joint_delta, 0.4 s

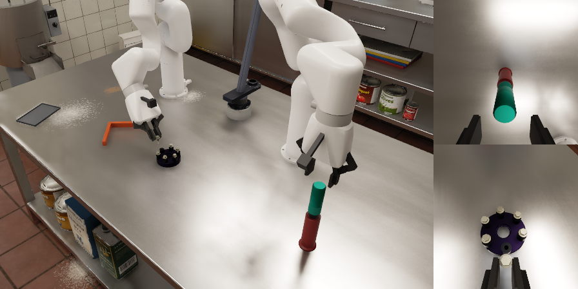R joints -12 5 42 149 97 31 -141, 388 -60 71, 11 70 -70, 99 -16 0, 13. L joints 80 25 -125 125 22 71 -55, 385 575 257, 0 0 -100, 1 -100 0, 55. Camera 1080 887 861, -59 -55 -59, -68 73 0

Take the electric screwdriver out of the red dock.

R500500500500500500500487 L497496507506500489501495
